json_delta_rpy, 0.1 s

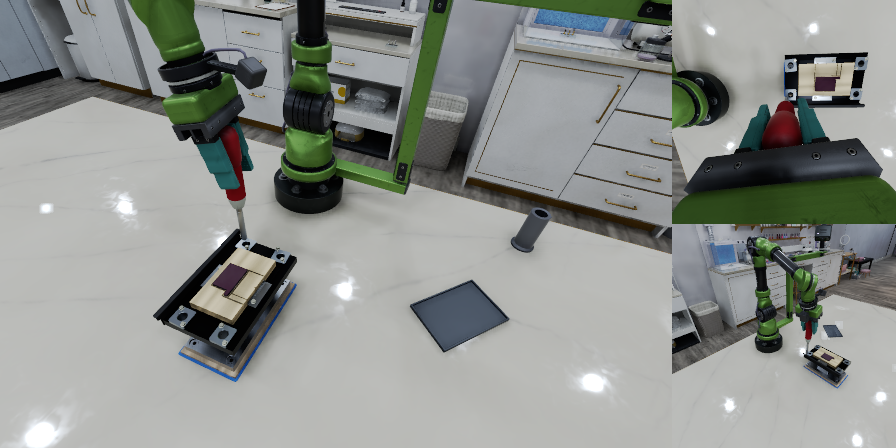R 280 17 229, -5 25 -97, 99 17 0, 38. Camera 607 294 500, -70 -25 -67, -38 92 6

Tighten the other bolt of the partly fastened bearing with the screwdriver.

{"arm": {"grip": 0.00}}
